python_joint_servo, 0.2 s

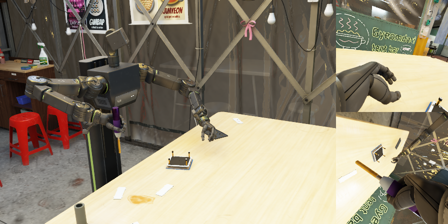R joints 48 111 -64 118 -4 23 9, 461 -414 275, 93 -10 -35, 6 99 -12, 0, tips 13 39 102, 17 44 104, 4 38 101, -10 41 103, -23 39 90. L joints 65 38 -88 84 28 -11 106, 630 40 102, 13 -79 -60, -99 -7 -13, 24, tips 13 -21 104, 20 -58 105, 6 -57 105, -8 -34 55, -18 -33 50. Torso joints 682. Base. Camera 1485 -1502 837, -55 77 -31, 82 57 -5
right.servo_j([0.843, 1.939, -1.110, 2.059, -0.067, 0.397, 0.159])
right.gripper.move(0.000)
right.move_thumb(0.013, 0.039, 0.102)
right.move_index(0.017, 0.044, 0.104)
right.move_middle(0.004, 0.038, 0.101)
right.move_ring(-0.010, 0.041, 0.103)
right.move_little(-0.023, 0.039, 0.090)
left.servo_j([1.134, 0.656, -1.542, 1.470, 0.482, -0.198, 1.858])
left.gripper.move(0.024)
left.move_thumb(0.013, -0.021, 0.104)
left.move_index(0.020, -0.058, 0.105)
left.move_middle(0.006, -0.057, 0.105)
left.move_ring(-0.008, -0.034, 0.055)
left.move_little(-0.018, -0.033, 0.050)
torso.move(0.682)
base.move(0.000, 0.000, 0.000)

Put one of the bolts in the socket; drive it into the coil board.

right.servo_j([0.843, 1.942, -1.109, 2.062, -0.066, 0.395, 0.161])
right.move_thumb(0.017, 0.065, 0.087)
right.move_index(0.016, 0.022, 0.091)
right.move_middle(0.004, 0.036, 0.100)
right.move_ring(-0.010, 0.042, 0.103)
right.move_little(-0.024, 0.038, 0.089)
left.servo_j([1.133, 0.656, -1.542, 1.471, 0.482, -0.198, 1.858])
left.gripper.move(0.029)
left.move_thumb(0.013, -0.014, 0.105)
left.move_index(0.019, -0.067, 0.107)
left.move_middle(0.005, -0.050, 0.100)
left.move_little(-0.018, -0.033, 0.049)
